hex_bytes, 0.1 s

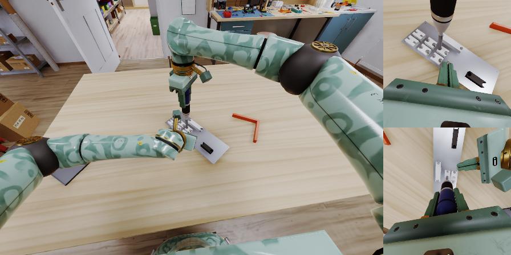R -24 340 402, 1 100 0, -45 1 -89, 33. L -18 466 333, 24 71 66, 94 1 -35, 2. Base. Camera 519, 0 78 63, 100 0 0

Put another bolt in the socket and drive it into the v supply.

800800800800800800CA882B8378607F3801800FFF800800800
